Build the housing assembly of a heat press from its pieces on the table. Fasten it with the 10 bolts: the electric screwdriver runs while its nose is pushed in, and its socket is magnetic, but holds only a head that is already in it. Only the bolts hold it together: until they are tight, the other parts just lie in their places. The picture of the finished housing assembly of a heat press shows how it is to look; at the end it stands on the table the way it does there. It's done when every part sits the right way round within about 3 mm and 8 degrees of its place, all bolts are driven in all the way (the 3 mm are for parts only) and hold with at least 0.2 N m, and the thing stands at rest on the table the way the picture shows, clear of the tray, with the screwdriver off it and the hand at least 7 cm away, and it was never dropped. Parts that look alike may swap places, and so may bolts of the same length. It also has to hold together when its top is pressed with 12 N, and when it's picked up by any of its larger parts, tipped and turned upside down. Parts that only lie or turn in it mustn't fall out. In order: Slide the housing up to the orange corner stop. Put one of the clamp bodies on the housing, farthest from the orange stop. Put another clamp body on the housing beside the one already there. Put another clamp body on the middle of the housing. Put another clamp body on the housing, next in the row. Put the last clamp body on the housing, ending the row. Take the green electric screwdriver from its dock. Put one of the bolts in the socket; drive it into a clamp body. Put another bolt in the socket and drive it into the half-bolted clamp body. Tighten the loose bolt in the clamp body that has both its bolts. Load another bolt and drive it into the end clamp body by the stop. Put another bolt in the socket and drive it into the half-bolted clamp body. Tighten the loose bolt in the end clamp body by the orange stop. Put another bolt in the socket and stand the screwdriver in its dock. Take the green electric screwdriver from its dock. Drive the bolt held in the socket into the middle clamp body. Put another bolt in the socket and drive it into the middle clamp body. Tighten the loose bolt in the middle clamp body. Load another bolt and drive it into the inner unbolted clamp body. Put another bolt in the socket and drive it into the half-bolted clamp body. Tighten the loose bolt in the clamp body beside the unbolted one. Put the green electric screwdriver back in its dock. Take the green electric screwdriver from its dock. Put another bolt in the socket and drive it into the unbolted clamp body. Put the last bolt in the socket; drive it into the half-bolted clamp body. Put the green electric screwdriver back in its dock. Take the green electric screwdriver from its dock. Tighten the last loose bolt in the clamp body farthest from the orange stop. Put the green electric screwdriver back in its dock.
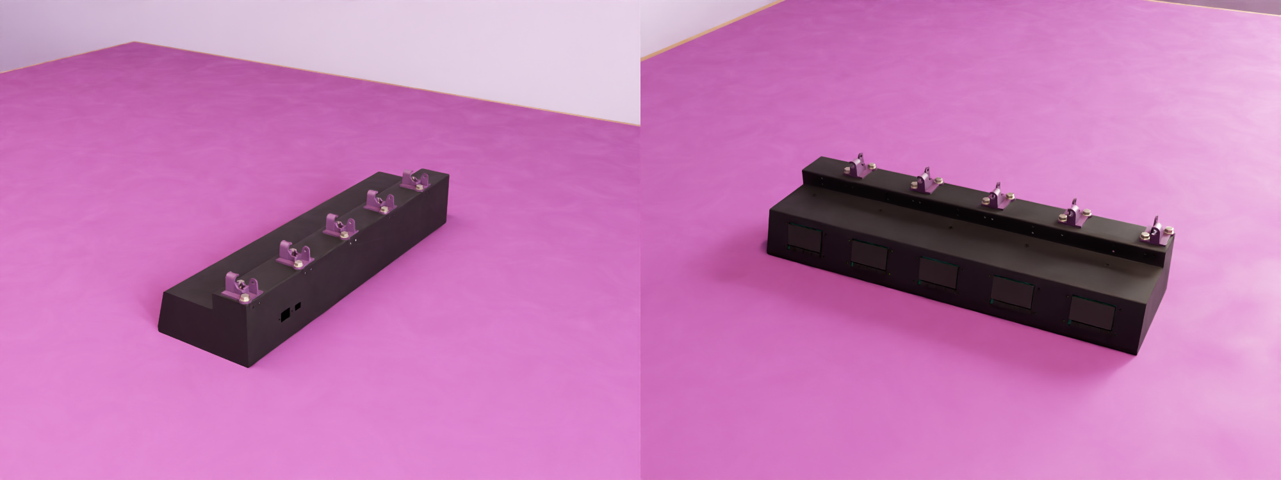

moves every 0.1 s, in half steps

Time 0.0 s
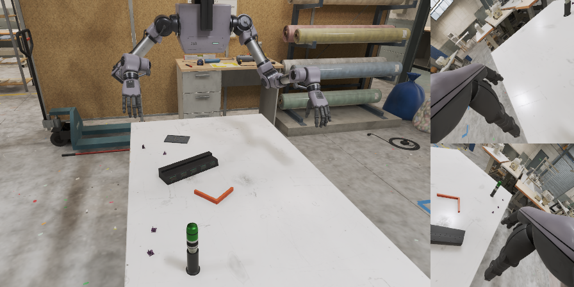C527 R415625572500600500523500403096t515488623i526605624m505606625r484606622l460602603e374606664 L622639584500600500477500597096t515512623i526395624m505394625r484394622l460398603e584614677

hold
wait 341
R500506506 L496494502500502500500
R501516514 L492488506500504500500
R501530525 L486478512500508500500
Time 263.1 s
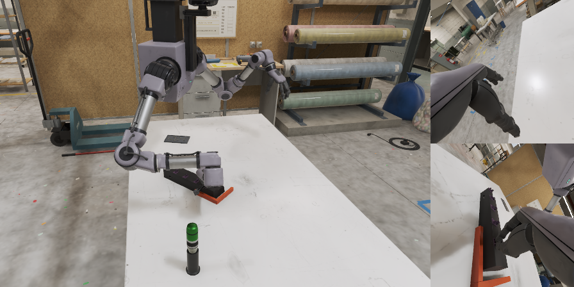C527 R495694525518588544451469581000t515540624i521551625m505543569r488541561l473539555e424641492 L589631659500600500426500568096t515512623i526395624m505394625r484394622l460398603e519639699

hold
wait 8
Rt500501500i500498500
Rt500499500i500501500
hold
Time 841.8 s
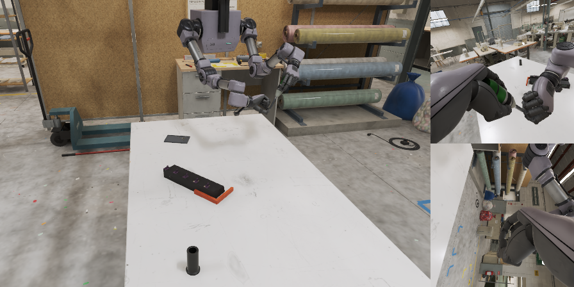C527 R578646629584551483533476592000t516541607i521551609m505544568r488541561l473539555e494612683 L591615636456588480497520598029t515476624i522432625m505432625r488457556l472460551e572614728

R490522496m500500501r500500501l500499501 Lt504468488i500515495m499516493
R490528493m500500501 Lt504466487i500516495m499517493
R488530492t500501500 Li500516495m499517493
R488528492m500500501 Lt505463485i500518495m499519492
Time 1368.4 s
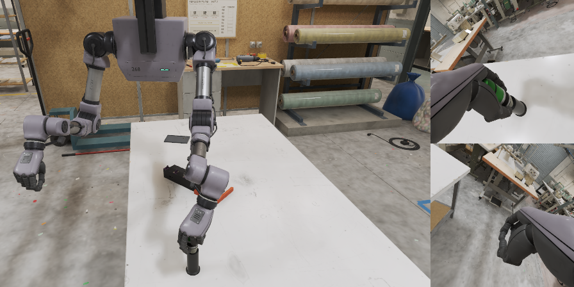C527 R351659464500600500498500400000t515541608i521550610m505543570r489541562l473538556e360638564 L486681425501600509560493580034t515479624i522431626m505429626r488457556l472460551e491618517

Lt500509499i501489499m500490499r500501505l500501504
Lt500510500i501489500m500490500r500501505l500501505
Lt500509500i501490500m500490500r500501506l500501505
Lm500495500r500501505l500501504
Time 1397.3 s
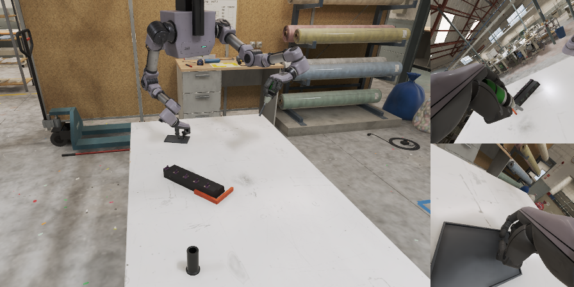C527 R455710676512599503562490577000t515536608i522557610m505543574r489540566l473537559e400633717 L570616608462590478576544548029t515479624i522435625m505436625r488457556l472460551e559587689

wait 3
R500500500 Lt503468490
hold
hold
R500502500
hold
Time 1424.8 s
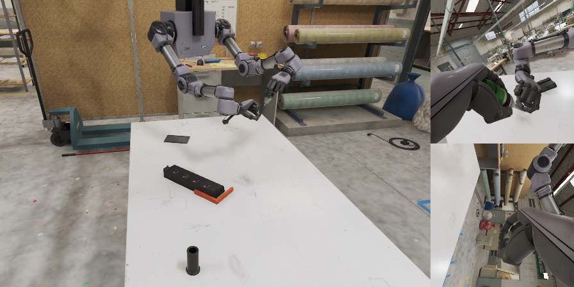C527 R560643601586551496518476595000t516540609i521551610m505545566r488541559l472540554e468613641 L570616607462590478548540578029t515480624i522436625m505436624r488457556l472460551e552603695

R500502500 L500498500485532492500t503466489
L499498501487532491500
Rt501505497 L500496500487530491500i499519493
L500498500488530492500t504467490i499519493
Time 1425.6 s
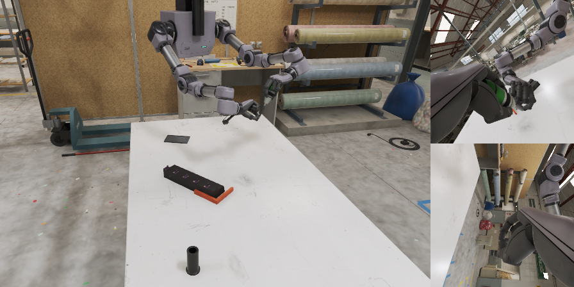C527 R560644601586551496518476595000t515540609i521551610m505545566r488541559l472540554e468613641 L570617607462590478576544548029t515480624i522436625m505437624r488457556l472460551e558587689

L500498500500500500500i499519493
Li499519493
Li499518493
Li499518493
Lt503468490i499518493m500516492
Li499518493
L501496499i499518493
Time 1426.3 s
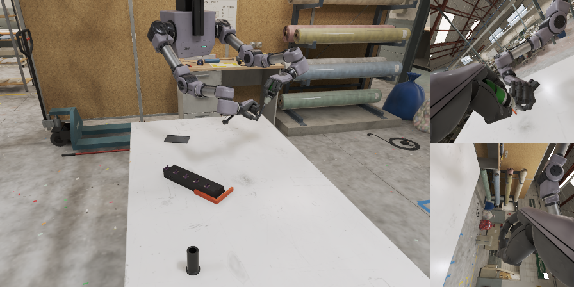C527 R560644601586551496518476595000t515540609i521551610m505545566r488541559l472540554e468613641 L570617608462590478576544548029t515480624i522436625m505436624r488457556l472460551e558587689

L503494500i499518493
Lt503467490
L503492503
L501492501
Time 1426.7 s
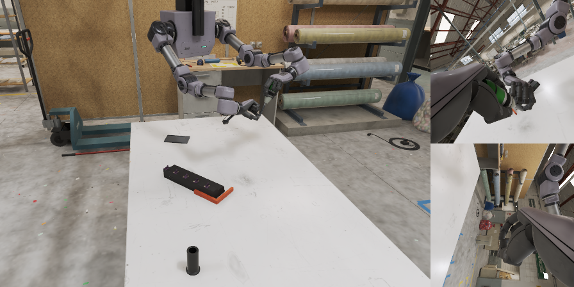C527 R560643601586551496518476595000t515541608i521551610m505545566r488541559l472540554e468613641 L570616608462590478576544548029t515480624i522436625m505436624r488457556l472460551e559587689

Li499518493
Rt502505497i499496497 Lt503468490i499518493
Rt502506497i499495497m500500499r500501499l500500499 Li499518493
R500498500i499495497m500500498r500501498l500500498 Li499518493
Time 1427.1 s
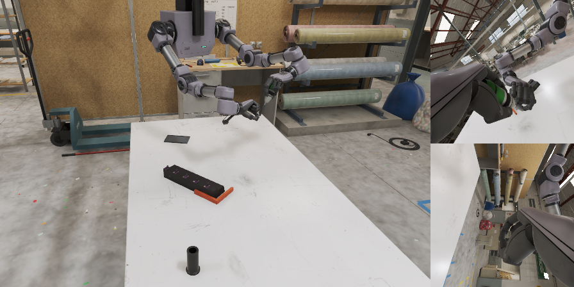C527 R560644601586551496518476595000t515541608i521550609m505545566r488542558l472540553e468613641 L570615608462590478576544548029t515480624i522436625m505436624r488457556l472460551e559587689

Rm500500497 Li499518493
Rr500501498 Lt503467490i499518493
Rl500501499 Li499518493
Li499518493
Rt501504498i500496497 Li499518493
Ri500497498r500499501 Lt503468490i499518493
Rt501503499m500500501l500499501 Li499518493
R501500499m500500502r500499502l500499502 Li499518493
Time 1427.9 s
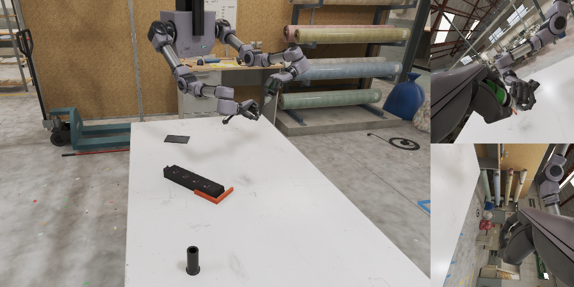C527 R560644601586551496518476595000t515541608i521550609m505545564r488542557l472540552e468613641 L570615608462590478576544548029t515480624i522436625m505436624r488457556l472460551e559587689

R501502499t501502499i500498499m500499503r500499503 Li499518493
R499504499m500499503l500499502 Lt503467490i499518493
R497508497m500500503r500499502l500499502 Li499518493
R496512496r500500502 Li499518493
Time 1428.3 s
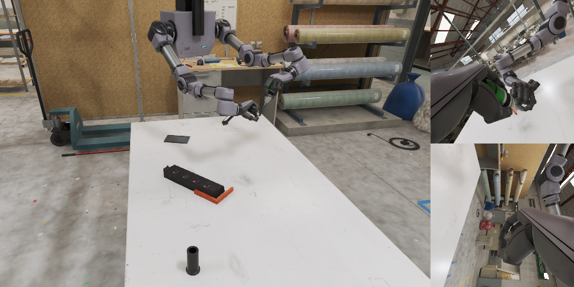C527 R560645601586551496518476595000t515541608i521550610m505544567r488541560l473539554e467613641 L570615608462590478576544548029t515480624i522436625m505436624r488457556l472460551e559587689

R495516493m500500502r500500502l500500502 Li499518493
R491520492l500500501 Lt503468490i499518493
R488524492 Li499518493
R485528492i500499499m500500501 Li499518493
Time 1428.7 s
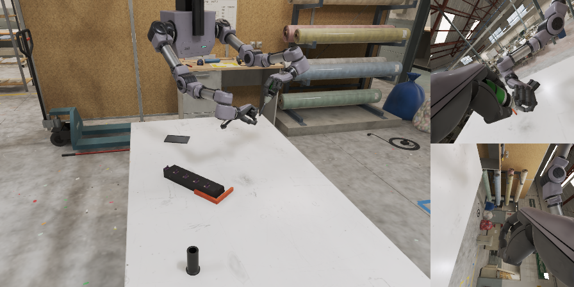C527 R558650599586551496518476595000t515541608i521550610m505544569r488541561l473539555e467612639 L570615608462590478576544548029t515480624i522436625m505436624r488457556l472460551e559587689

R485530492l500499501 Lt504468490i499518493
R485526492 Li499518493
R490518493r500499501 Li499518493
R494514495 Li499518493
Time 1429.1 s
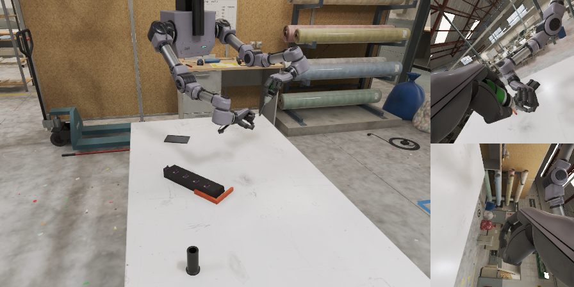C527 R555655598586551496518476595000t515541608i521550609m505544570r489541562l473538556e465611637 L570615608462590478576544548029t515480624i522436625m505436624r488457556l472460551e559587689

Li499518493m500517491
R500502500 Li499518493
R500502500 Li499518493
Lt503467490i499518493
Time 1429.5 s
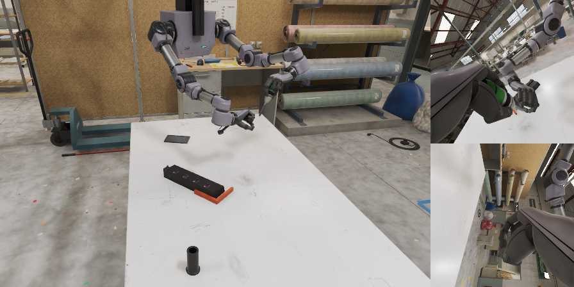C527 R555656598586551496518476595000t515541608i521550609m505544570r489540562l473538556e466610636 L570615608462590478576544548029t515480624i522436625m505436624r488457556l472460551e559587689

Li499518493
Li499518493
Li499518493
Li499518493
Li499518493
Li499518493
Li499518493
Lt504468490i499518493
Li499518493
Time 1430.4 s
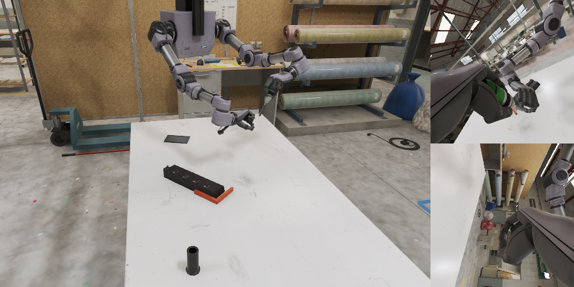C527 R555656598586551496518476595000t515541608i521550609m505544570r489540562l473538556e466610636 L570615608462590478576544548029t515480624i522436625m505436624r488457556l472460551e559587689

Li499518493
Lt503467490i499518493
Li499518493
Li499518493
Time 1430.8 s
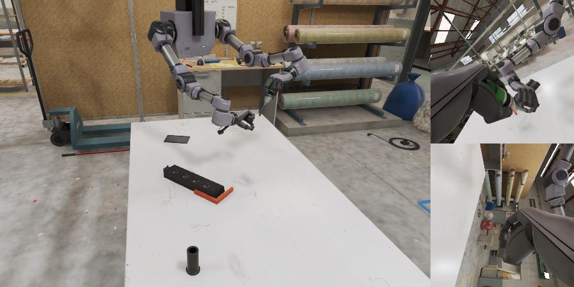C527 R555656598586551496518476595000t515541608i521550609m505544570r489540562l473538556e466610636 L570615608462590478576544548029t515480624i522436625m505436624r488457556l472460551e559587689

Li499518493
Li499518493
Li499518493
Li499518493
Li499518493
Li499518493
Li499518493
Li499518493
Li499518493
Li499518493
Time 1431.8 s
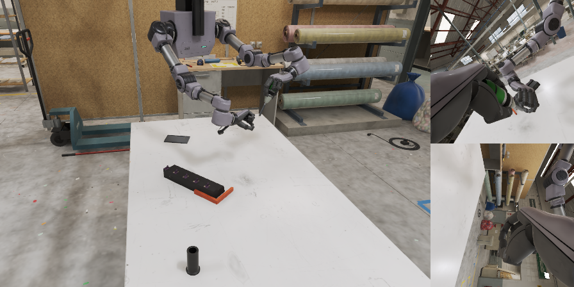C527 R555656598586551496518476595000t515541608i521550609m505544570r489540562l473538556e466610636 L570615608462590478576544548029t515480624i522436625m505436624r488457556l472460551e559587689

Li499518493
Li499518493
Li499518493
Li499518493
Li499518493
Li499518493
Li499518493
Li499518493
Li499518493
Li499518493
Lt504468490i499518493
Li499518493
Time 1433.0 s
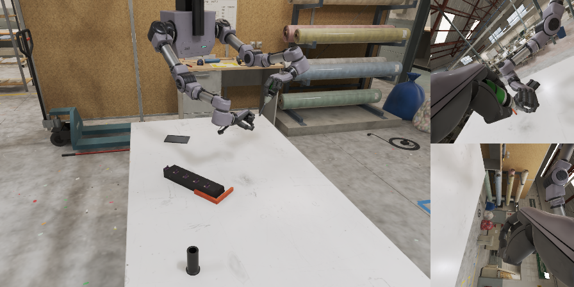C527 R555656598586551496518476595000t515541608i521550609m505544570r489540562l473538556e466610636 L570615608462590478576544548029t515480624i522436625m505436624r488457556l472460551e559587689

Li499518493
Lt504467490i499518493
Li499518493
Lt503467490i499518493
Li499518493
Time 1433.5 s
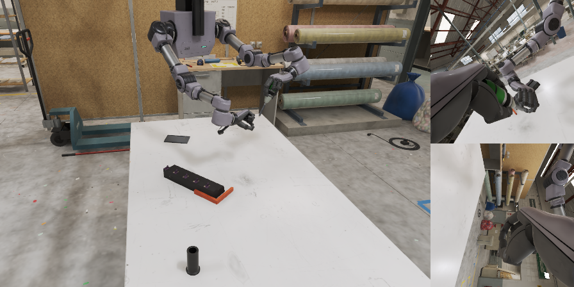C527 R555656598586551496518476595000t515541608i521550609m505544570r489540562l473538556e466610636 L570615608462590478576544548029t515480624i522436625m505436624r488457556l472460551e559587689

Li499518493
Li499518493
Li499518493
Li499518493
Li499518493
Li499518493
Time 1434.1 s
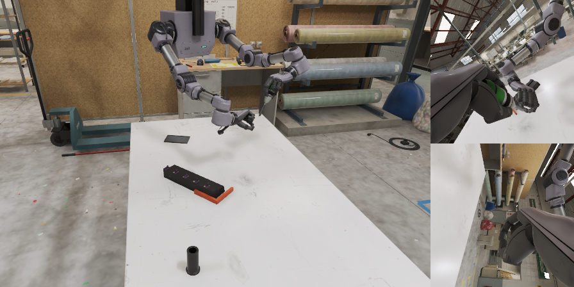C527 R555656598586551496518476595000t515541608i521550609m505544570r489540562l473538556e466610636 L570615608462590478576544548029t515480624i522436625m505436624r488457556l472460551e559587689

Li499518493
Li499518493
Li499518493
Li499518493
Li499518493
Li499518493
Li499518493
Li499518493
Li499518493
Li499518493
Li499518493
Li499518493
Li499518493
Li499518493
Li499518493
Li499518493
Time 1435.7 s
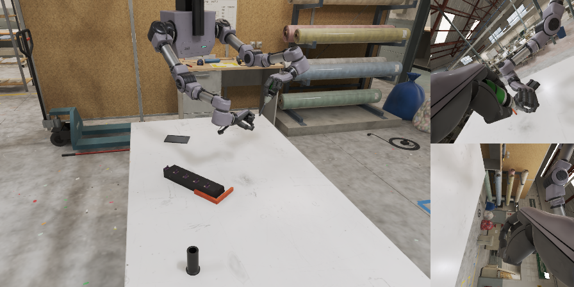C527 R555656598586551496518476595000t515541608i521550609m505544570r489540562l473538556e466610636 L570615608462590478576544548029t515480624i522436625m505436624r488457556l472460551e559587689

Li499518493
Li499518493
R496500499503502503500 L506502503501498499500i499518493
R490502496505506507500 L512506508503494497500i499518493
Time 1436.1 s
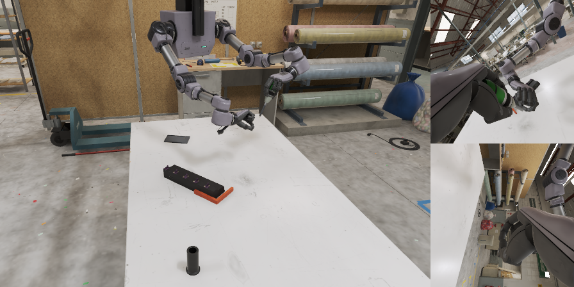C527 R554656597585552496520475595000t515541608i521550609m505544570r489540562l473538556e465611637 L571616608463590478576543550029t515480624i522436625m505436624r488457556l472460551e559587690

R480508493506514511500 L521514516506490497500i499518493
R473510489511518515500 L528522520507486495500i499518493
R464514486514522518500 L534526525508484494500i499518493
R464514483514524518500 L537526525508482494500i499518493
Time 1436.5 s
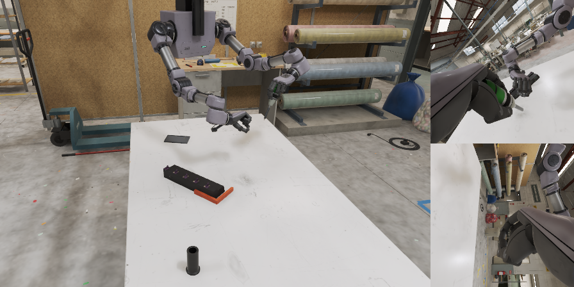C527 R547659594577563489536471589000t515541608i521550609m505544570r489540562l473538556e460618641 L578621613469593479571537560029t515480624i522436625m505436624r488457556l472460551e559594694

R461516486514524521500 L538528526510480492500i499518493
R461514486514524521500 L535530526510482492500i499518493
R457514485514524521500 L537532525510482492500i499518493
R457514485515524522500 L537532525510480492500i499518493
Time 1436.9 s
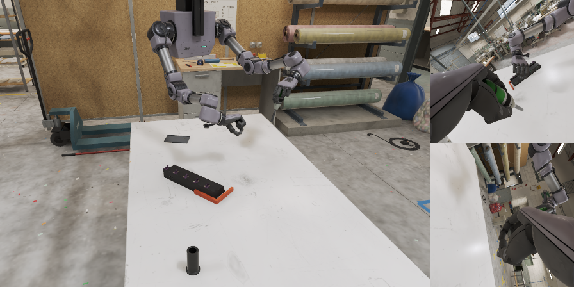C527 R538662591564575484556470577000t515541608i521550609m505544570r489540562l473538556e453624645 L586629619477596482563529572029t515480624i522436625m505436624r488457556l472460551e560600699

R461514486515524522500 L537530525510480492500i499518493
R464514486514524521500 L537528525508482494500i499518493
R464516486514524521500 L538530526508482494500i499518493
R463516488514524521500 L540532528510480492500i499518493
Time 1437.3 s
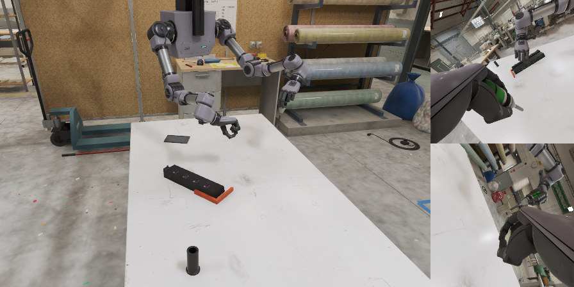C527 R529666589548586483573472562000t515541608i521550609m505544570r489540562l473538556e449627647 L594636625483598486554521582029t515480624i522436625m505436624r488457556l472460551e561605704

R461516486514522521500 L540530525510480492500i499518493
R461516486514524521500 L540530525510480492500i499518493
R464516486514524521500 L537528522510482492500i499518493
R464516486515524522500 L535530526510482492500i499518493
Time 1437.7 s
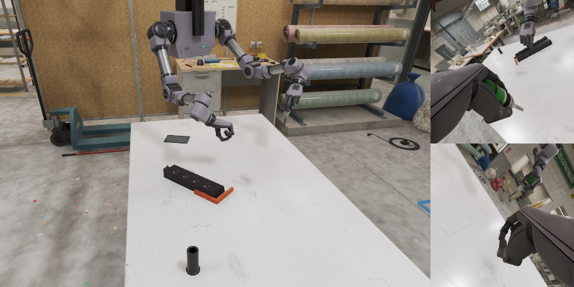C527 R520670586531594486587478545000t515541608i521550609m505544570r489540562l473538556e446629649 L602643630490599491542512590029t515480624i522436625m505436624r488457556l472460551e561608708

R464514481515524522500 L537532528510480492500i499518493
R464512481514522521500 L535530526510482492500i499518493
R461512481512524522500 L537530528510482492500i499518493
R464514483512524522500 L537528525510480492500i499518493
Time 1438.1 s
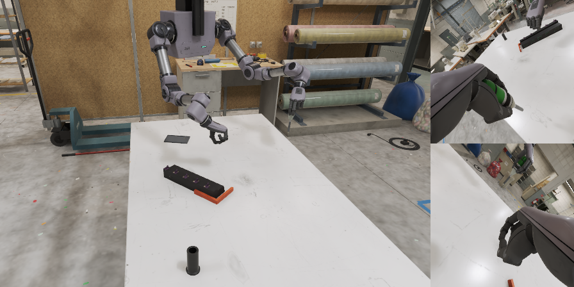C527 R511673582513599492596489526000t515541608i521550609m505544570r489540562l473538556e445628647 L611650636496600497529504596029t515480624i522436625m505436624r488457556l472460551e562611711

R467514486514522521500 L537528525510482492500i499518493
R472512486512518516500 L532524518508484494500i499518493
R478508488509514514500 L523518513506488497500i499518493
R484506494505510510500 L515510508503492497500i499518493
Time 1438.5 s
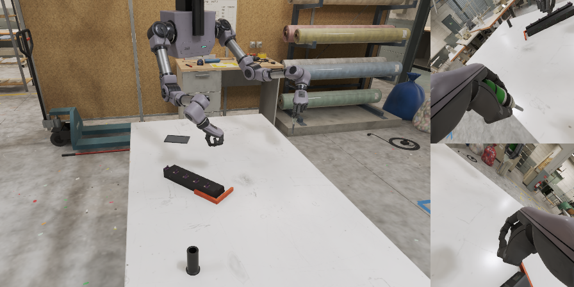C527 R505675580501600500599499514000t515541608i521550609m505544570r489540562l473538556e444627645 L616655640499600502519498598029t515480624i522436625m505436624r488457556l472460551e562612713

L509504505i499518493
R499502499 L501498501501500499500i499518493
R501500499500500500500 Li499518493
Li499518493
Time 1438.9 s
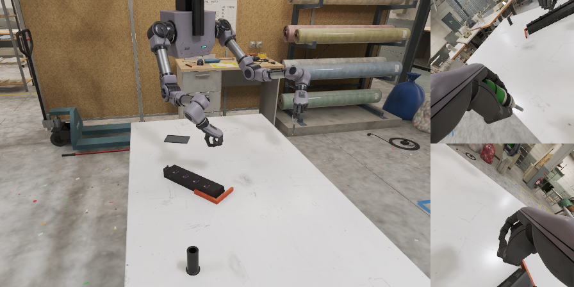C527 R504676580500600500599500512000t515541608i521550609m505544570r489540562l473538556e444627645 L617655641500600503518497598029t515480624i522436625m505436624r488457556l472460551e562612713

L501498499i499518493
Li499518493
Li499518493
Li499518493 B500500499
Li499518493 B499499493
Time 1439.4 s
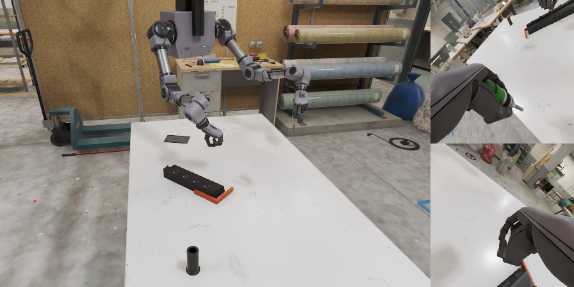C527 R504676580500600500599500512000t515541608i521550609m505544570r489540562l473538556e444627645 L617655641500600503518497598029t515480624i522436625m505436624r488457556l472460551e562612713

Li499518493 B498496484
Li499518493 B497494474
Li499518493 B495492464
Li499518493 B494491456
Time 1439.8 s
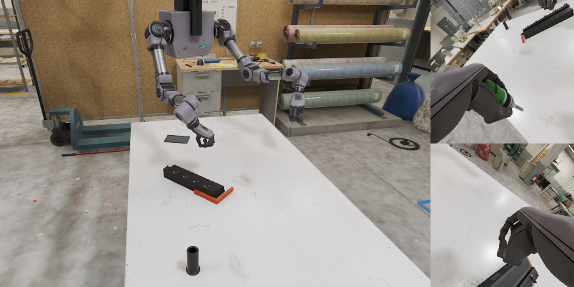C527 R490676577500600500600500505000t515541608i521550609m505544570r489540562l473538556e436627646 L608655629500600503525497597029t515480624i522436625m505436624r488457556l472460551e558612706

Li499518493 B493489447
Li499518493 B492488440
Li499518493 B491487435
Li499518493 B490486429
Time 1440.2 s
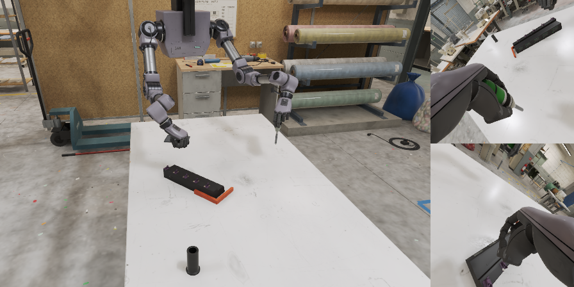C527 R457676574500600500599500488000t515541608i521550609m505544570r489540562l473538556e415627652 L582655605501600503542497591029t515480624i522436625m505436624r488457556l472460551e546612689

Li499518493 B490485424
Li499518493 B489484420
Li499518493 B489483418
Li499518493 B489484420
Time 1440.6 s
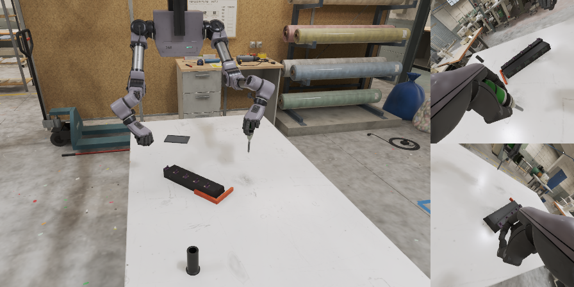C527 R412676579500600500594500465000t515541608i521550609m505544570r489540562l473538556e390627665 L541656581501600503562497579029t515480624i522436625m505436624r488457556l472460551e526612670

Li499518493 B489484419
Li499518493 B489484420
Li499518493 B489484424
Li499518493 B490485429
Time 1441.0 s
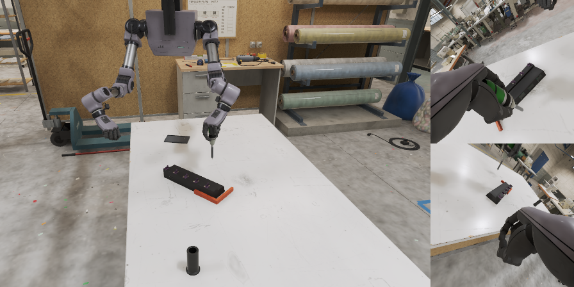C527 R369676595500600499583500444000t515541608i521550609m505544570r489540562l473538556e368627684 L495656566502600502579497562029t515480624i522436625m505436624r488457556l472460551e502612657

Li499518493 B491486432
Li499518493 B492488439
Li499518493 B493489446
Li499518493 B494491453
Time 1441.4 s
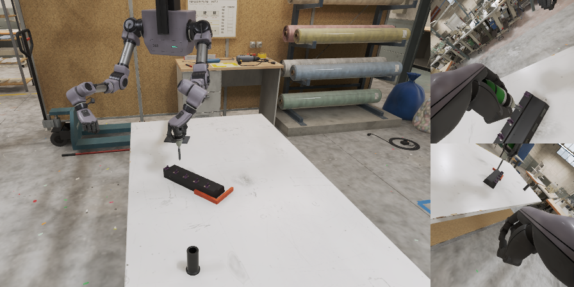C527 R339676615500600500571500429000t515541608i521550609m505544570r489540562l473538556e355627702 L457656563502600502589497546029t515480624i522436625m505436624r488457556l472460551e481612650

Li499518493 B495492461
Li499518493 B496494472
Li499518493 B497496480
Li499518493 B499498490
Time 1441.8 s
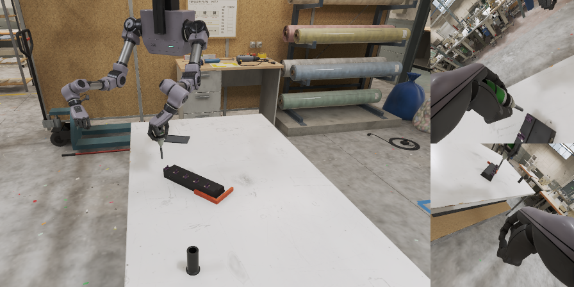C527 R326676627500600500564500423000t515541608i521550609m505544570r489540562l473538556e350627713 L438656564502600501593497537029t515480624i522436625m505436624r488457556l472460551e470612649

hold
hold
hold
hold
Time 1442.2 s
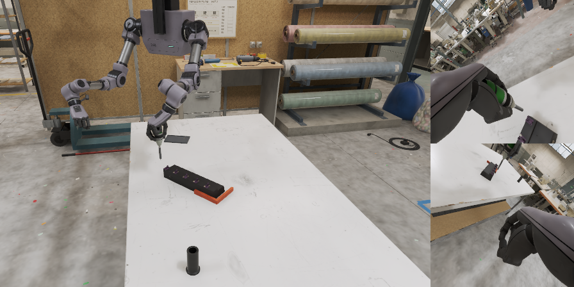C527 R326676628500600500563500422000t515541608i521550609m505544570r489540562l473538556e350627713 L437655564502600501593497537029t515480624i522436625m505436624r488457556l472460551e470612649

hold
hold
hold
hold
hold
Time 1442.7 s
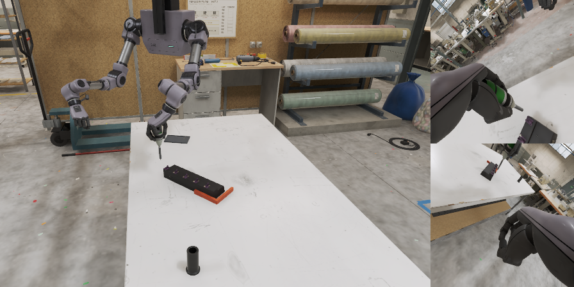C527 R325676628500600500563500422000t515541608i521550609m505544570r489540562l473538556e350627713 L437656564502600501593497537029t515480624i522436625m505436624r488457556l472460551e470612649

hold
hold
hold
hold
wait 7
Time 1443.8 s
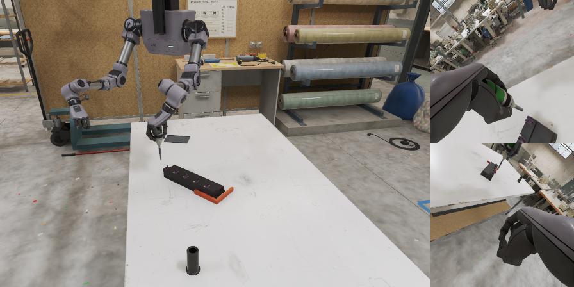C527 R325676628500600500563500422000t515541608i521550609m505544570r489540562l473538556e350627713 L437655564502600501593497537029t515480624i522436625m505436624r488457556l472460551e470612649

hold
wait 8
Li499518494
Li499518494
Li499518494
